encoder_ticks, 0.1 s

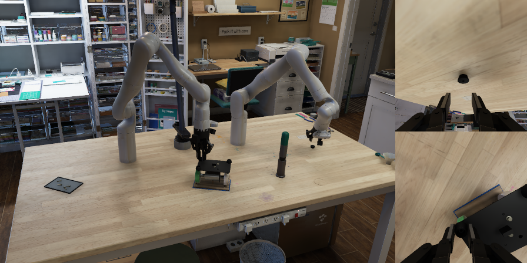R joints 23 34 -32 103 23 49 54, 371 -27 127, 1 0 -100, 87 50 0, 23. L joints -29 48 12 99 32 55 44, 284 712 68, -54 30 -79, -48 -88 0, 38. Camera 1773 -578 891, -86 33 -39, 35 94 1
2304,2430,1685,3225,2307,2611,2667,23,1721,2588,2189,3171,2408,2671,2552,38

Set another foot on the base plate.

2305,2430,1685,3224,2307,2612,2666,1,1721,2591,2189,3173,2409,2667,2550,38
